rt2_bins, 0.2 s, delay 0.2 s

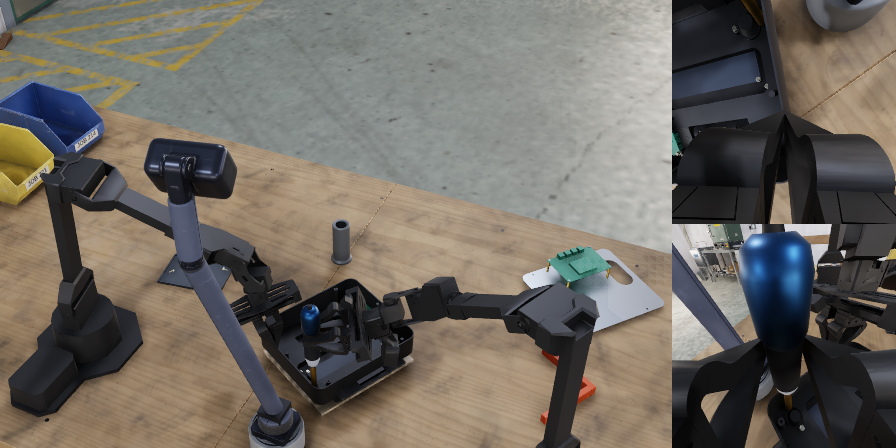R 105 -21 184, -45 83 -33, 88 47 -1, 29. L 143 77 93, 1 -24 -97, -72 67 -18, 0. Camera -810 -521 1282, 70 34 -63, 42 -91 -2

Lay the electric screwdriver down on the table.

0 128 128 129 128 127 128 161 128 128 128 128 128 128 255
